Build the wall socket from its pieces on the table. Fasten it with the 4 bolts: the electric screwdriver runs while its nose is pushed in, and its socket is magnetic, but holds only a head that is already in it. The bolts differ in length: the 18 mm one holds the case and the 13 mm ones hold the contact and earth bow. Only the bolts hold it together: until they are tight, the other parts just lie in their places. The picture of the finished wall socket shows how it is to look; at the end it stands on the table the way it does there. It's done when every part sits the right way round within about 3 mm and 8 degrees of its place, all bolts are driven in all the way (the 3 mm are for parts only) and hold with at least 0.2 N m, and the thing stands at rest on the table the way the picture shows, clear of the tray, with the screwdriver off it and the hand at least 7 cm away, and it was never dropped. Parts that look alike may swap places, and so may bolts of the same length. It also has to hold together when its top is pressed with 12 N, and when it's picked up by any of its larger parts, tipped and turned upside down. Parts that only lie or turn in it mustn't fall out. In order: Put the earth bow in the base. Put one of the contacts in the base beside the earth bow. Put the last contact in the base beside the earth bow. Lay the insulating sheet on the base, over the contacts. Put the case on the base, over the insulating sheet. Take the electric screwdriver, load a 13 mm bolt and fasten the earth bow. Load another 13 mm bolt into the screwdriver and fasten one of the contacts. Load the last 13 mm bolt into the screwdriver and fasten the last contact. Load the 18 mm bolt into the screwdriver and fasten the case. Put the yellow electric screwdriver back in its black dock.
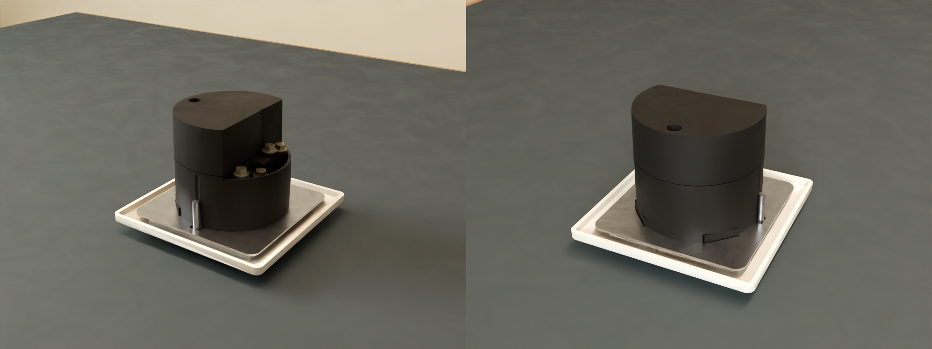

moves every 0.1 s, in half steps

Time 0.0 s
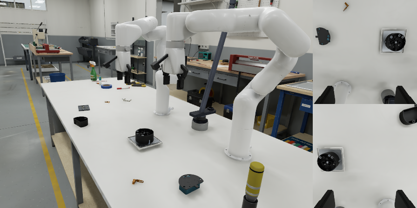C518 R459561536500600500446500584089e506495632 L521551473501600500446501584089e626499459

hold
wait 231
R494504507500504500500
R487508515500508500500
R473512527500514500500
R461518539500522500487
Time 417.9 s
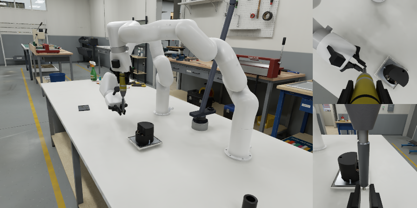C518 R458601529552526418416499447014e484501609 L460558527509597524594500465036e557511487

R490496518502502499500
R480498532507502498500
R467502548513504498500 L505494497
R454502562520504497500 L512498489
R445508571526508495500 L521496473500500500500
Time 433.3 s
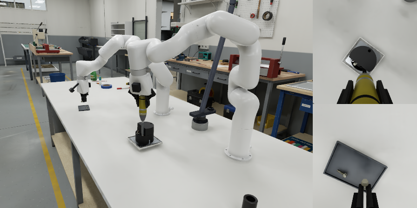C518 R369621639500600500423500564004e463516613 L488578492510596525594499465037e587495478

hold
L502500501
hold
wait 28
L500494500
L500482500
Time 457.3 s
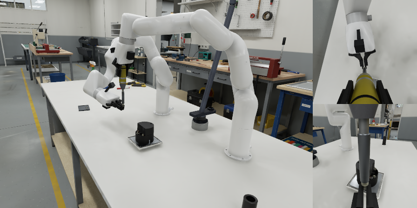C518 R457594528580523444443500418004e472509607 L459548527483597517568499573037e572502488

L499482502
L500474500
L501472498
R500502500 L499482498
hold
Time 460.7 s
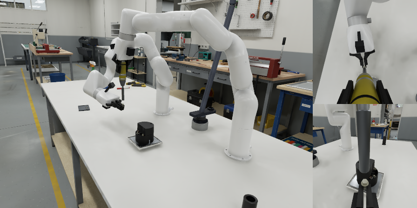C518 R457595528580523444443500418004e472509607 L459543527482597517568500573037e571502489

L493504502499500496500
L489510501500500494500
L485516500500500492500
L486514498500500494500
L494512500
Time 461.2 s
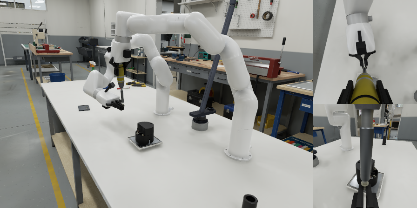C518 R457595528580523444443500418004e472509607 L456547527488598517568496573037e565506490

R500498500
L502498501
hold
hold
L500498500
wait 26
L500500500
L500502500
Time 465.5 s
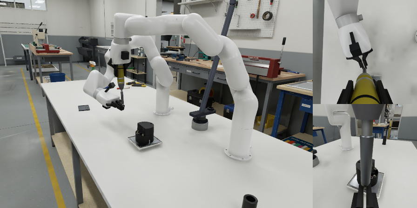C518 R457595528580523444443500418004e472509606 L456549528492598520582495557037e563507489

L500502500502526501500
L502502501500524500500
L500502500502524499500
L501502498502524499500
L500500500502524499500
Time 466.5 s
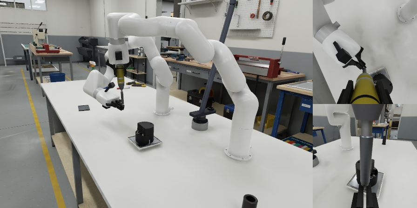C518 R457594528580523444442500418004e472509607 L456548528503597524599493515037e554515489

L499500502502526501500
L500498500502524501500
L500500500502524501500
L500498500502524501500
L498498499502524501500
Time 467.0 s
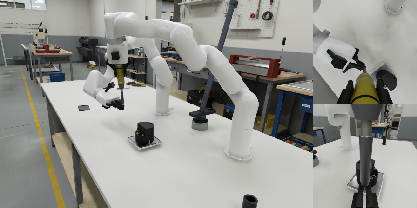C518 R457594528580523444443500418004e472509607 L457548528509597524599493492037e547522490

L500500500502520501500
L502500501500512500500
L500500500500504500500
hold
hold
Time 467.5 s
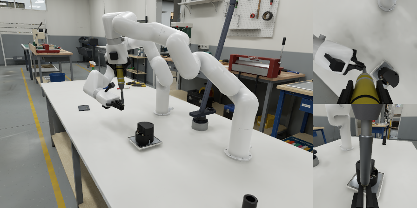C518 R457595528580523444443501418004e472509607 L457548528511596524598493482037e542530491

hold
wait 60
L500500500500496500500
L500500500498488499500
L500500500498480499500
L500500500499476502500
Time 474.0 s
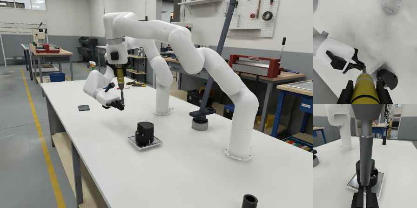C518 R457595528580523444443500418004e472509606 L457548528509597524599493493037e546524490

L500498500499476502500
L500500500498476499500
L500500500498476499500
L500500500498476499500
L499500502498476501500
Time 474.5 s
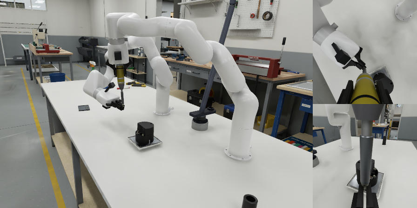C518 R457595528580523444443500418004e472509606 L456549528503597524599493515037e553515489

L500500500498476501500
L499500498500476500500
L499500498500476500500
L500500500498478499500
L501496502498478501500
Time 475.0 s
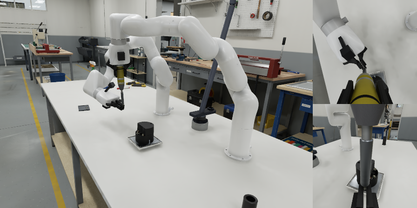C518 R457594528580523444443500418004e472509606 L456549527498597523593494536037e558510489

L500496500498476499500
L498496499500476500500
L500498500500476500500
L500500500498476499500
L500502500498478499500
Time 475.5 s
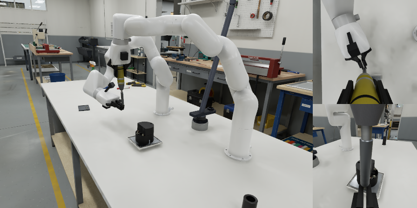C518 R457594528580523444443501418004e472509607 L456549528493598520583494556037e562508489

L501504498500476500500
L501504498500476500500
L500504500498476499500
L500504500498476499500
L501502498500476500500
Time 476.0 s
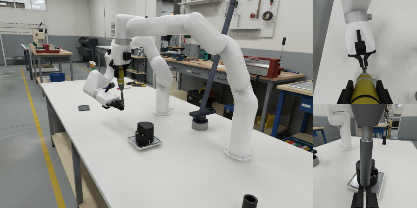C518 R457595528580523444443501418004e472509606 L456550527488598517568495573037e565506490

L500502500498478499500
L499502502498478499500
L500502500500480500500
hold
R500498500498500499500 L500500500500496500500
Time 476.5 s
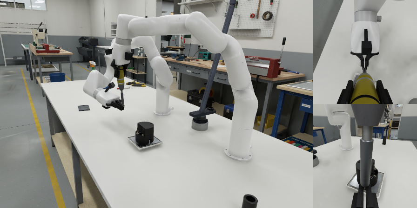C518 R457595528580523444443501418004e472509606 L456550527486598515556496583037e567505490

hold
hold
L500500500
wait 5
Le499498489
hold
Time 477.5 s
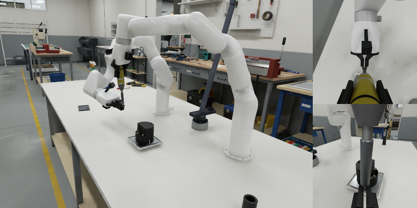C518 R457595528580523444443500418004e472509606 L456550527485598514556496583037e567505490

hold
hold
hold
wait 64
R500500500500500500514
R500500500500500500508
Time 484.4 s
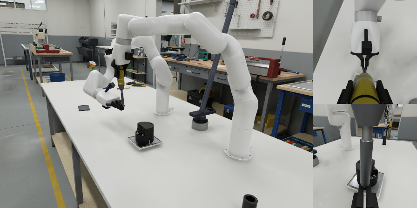C518 R457595528580523444443500418004e472509606 L456550527486598514556496583037e567505489

hold
hold
hold
R497500503
R496500507
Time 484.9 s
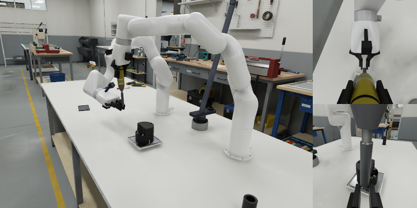C518 R457594528580523444443500418014e472509607 L456550527486598514556496583037e567505489

R485502516499500504500
R473502527495498509500
R458502542490494520500 L506498493
R450506554485488529500 L514502488499500502500
R442512562480484538500 L526508475
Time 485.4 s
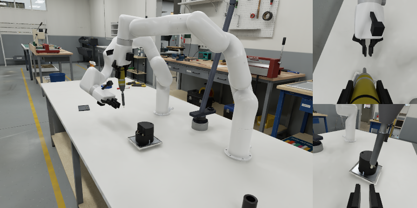C518 R447595539578532446449484416014e472509609 L458551525485598514556497583037e569503488

R437520571477482548500 L541512462501500502500
R438526573474476553500 L554516445501500504500
R438528575473472557500 L561516437501500504500
R442532576476470553500 L563522437501500504500
R438528573478468554500 L562526439
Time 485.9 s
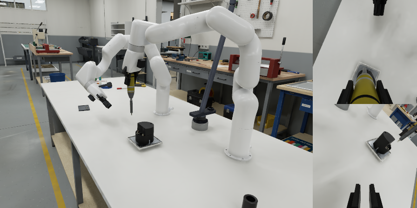C518 R431603559568556453487447416014e472508613 L473556510480597515556498583037e588495482

R443526573480464553500 L550528452499500502500
R444524577480460553500 L538538463499500502500
R439522578483458551500 L523548480
R437522577486458548500 L507548490
R438524573486454546500 L502542499
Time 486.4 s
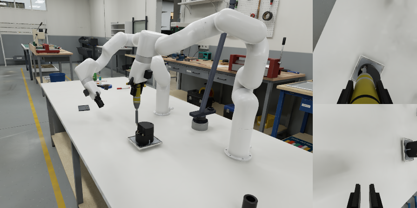C518 R415609579552578465544440433014e473507617 L479568504479597515556499583037e597494480

R441530572488450547500 L501534502
R443530571491450543500e499500518 L503520503
R438526573493448544500 L504512501
R434524574496446543500
R436522568499444539500
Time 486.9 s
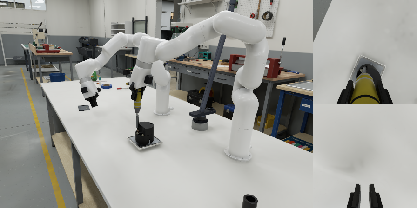C518 R398616599532592479587463469014e472508621 L480572504479597515556499583037e596494480

R441522572502444536500
R442522576504444537500
R446522576507444533500
R447522574507444531500 L500498500
R453522565509450526500
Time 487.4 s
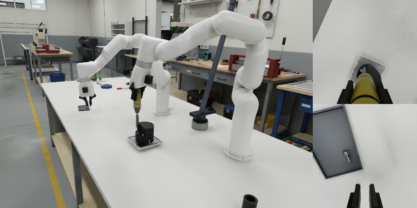C518 R383622619510599495598492519014e471509625 L480572504479597515556499583037e596494480

R461518553508460521500
R474512530506472516500
R483506522505482512500
R493504508503490505500
R496500501
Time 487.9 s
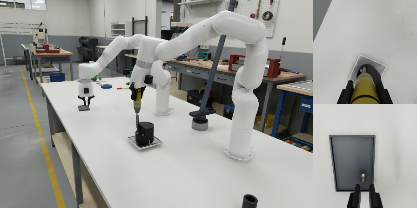C518 R378624626500600500593500538014e470510627 L480572504479597515556499583037e596494480

hold
R500500500
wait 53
L500502500
L500506500
L502508501
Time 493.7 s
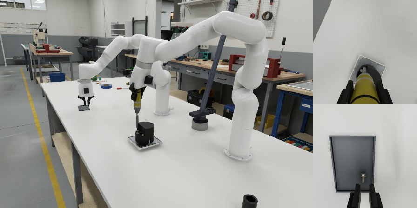C518 R378624626500600500593500537014e470510627 L480573504479597515556499583037e596494480

hold
L498500499
L497498497
L501500498
L506498500
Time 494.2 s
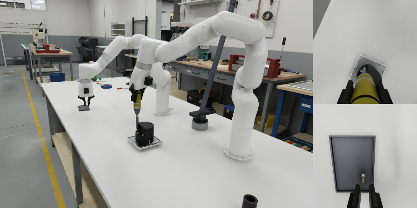C518 R378624626500600500593500537014e470510627 L480574504480597515556499583037e596494480

L506500502
L499500504
L498500501
L499498498
L499498498
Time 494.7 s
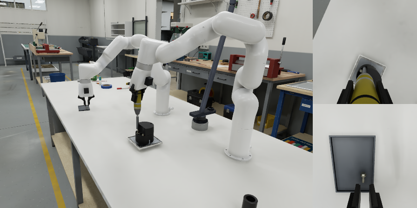C518 R378624626500600500593500537014e470510627 L480575504479597515556499583037e596494480

L498502499
hold
hold
hold
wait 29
R499504498
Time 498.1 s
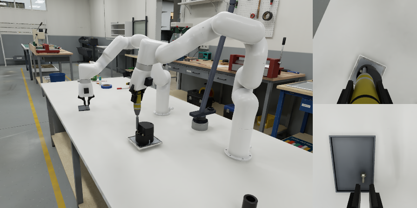C518 R378624626500600500593500537014e470510627 L480575504480597515556499583037e595494480

R497508497 L500500500
R497518497 L500502500
R499522498 L500504500
R501524498
R500520500 L496500499
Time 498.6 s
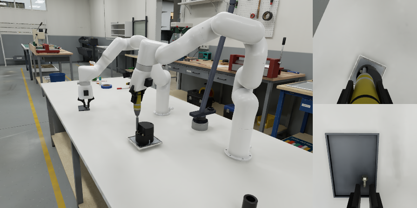C518 R377628625500600500593500537014e467512627 L480576504480597515556499583037e595494480

R501516502 L501500498
R501510502 L504500499
L504500501
R502506501500500500486 L499500504
hold
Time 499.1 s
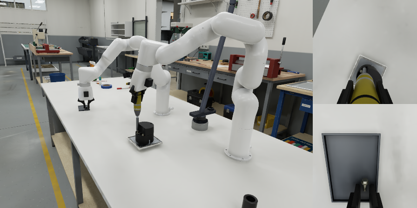C518 R377630625500600500593500537014e467513628 L480576504479597515556499583037e595494480

L498502499
hold
L501504498501500502500
L502506499
L502508501
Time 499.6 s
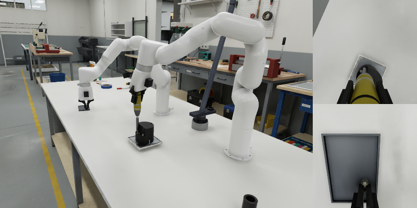C518 R377630625500600500593500537004e467513628 L480576504479597515556499583037e595494480

L500510500
L500512500
R500498500 L500512500
R500488500 L502512499
R499470502
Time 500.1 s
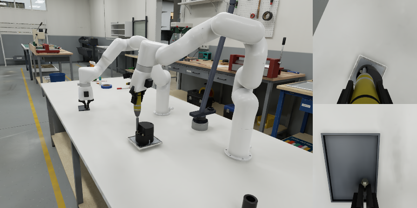C518 R377630625500600500593500537004e467513628 L480577504479597515556499583037e595494480

R499456502 L500512500
R502460501
R502472499 L498512499
R501484498
hold
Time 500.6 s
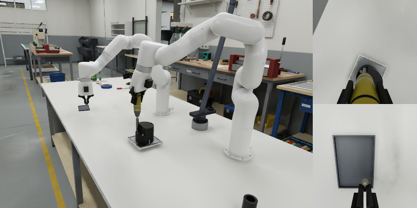C518 R378621626500600500593500537004e471509627 L480577504480597515556499583037e595494480

L500512500
R500500500
hold
hold
hold
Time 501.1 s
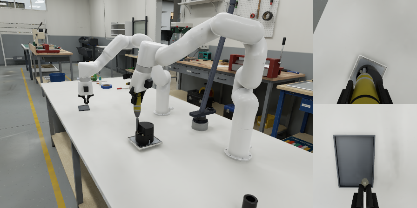C518 R378621626500600500593500537004e471509627 L480578504480597515556499583037e595494480

hold
L500510500
hold
L500512500
hold
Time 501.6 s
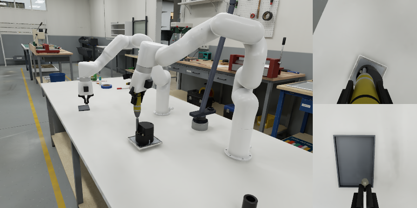C518 R378621626500600500593500537004e471509627 L480578504480597515556499583037e595494480

hold
L500510500
hold
hold
hold
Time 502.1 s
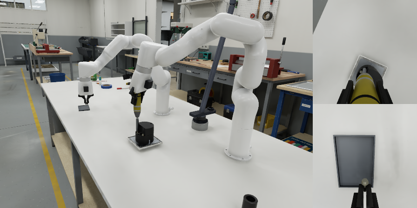C518 R378621626500600500593500537004e471509627 L480578504480597515556499583036e595494480

hold
hold
hold
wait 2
L498506499
L498502499
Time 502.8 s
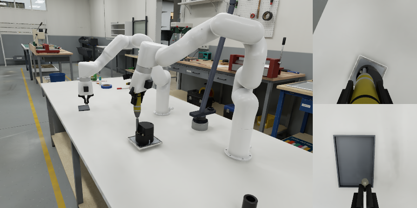C518 R378621626500600500593500537004e471509627 L480578504480597515556499583037e595494480

L498500499
L498498499
hold
hold
hold
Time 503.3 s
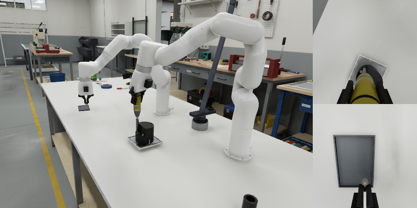C518 R378621626500600500593500537004e471509627 L480577504480597515556499583037e595494480

L499500502
hold
hold
L498500499
hold
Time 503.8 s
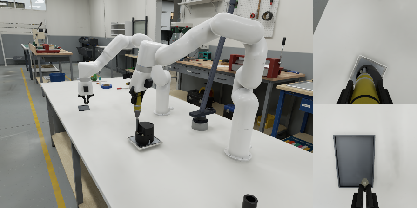C518 R378621626500600500593500537004e471509627 L480577504480597515556499583037e595494480

L498500499
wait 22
L500496500
L500480500
L500468500
L499468502
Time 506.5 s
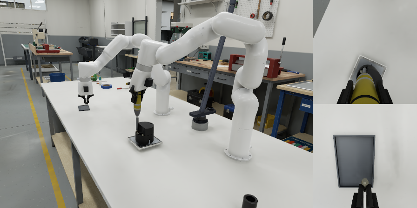C518 R378621626500600500593500537004e471509627 L480574504478596515556499583037e596494480

L502490501
hold
hold
hold
hold
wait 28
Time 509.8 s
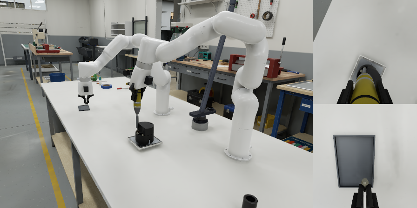C518 R378621626500600500593500537004e471509627 L480573504479597515556499583037e596494480

R501500498500502500500 L500496500
R507498492499506498500 L500492500
R513496483496514493500 L498482499
R526492470495524488500 L496464501500502500500
R540488458493534481500 L495448503500506500500
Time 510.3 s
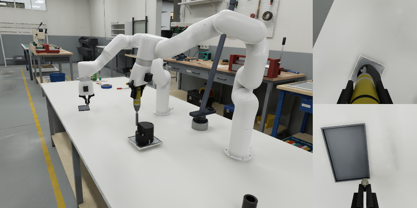C518 R382620621506600497597495524004e471509626 L479569504479597516557499582037e597494480

R552482445492546477500 L493434508498512499500
R561480437492554471500 L491428516497520497500
R567478430493556467500 L489424530497530497500
R572480428494558463500 L488426540497538497500
R571478429496558463500 L490434547497546497500
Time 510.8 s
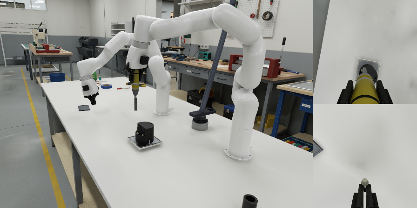C518 R398614603528595483592469477004e475506622 L477549511485597518576500565037e593494481

R573482432499556460500 L490450547497550497500
R571482429502554459500 L486466548497558497500
R570482427505552456500 L483478549499564498500
R569480429507552454500 L483490549501568498500
R568478433510550453500 L482490547502568499500
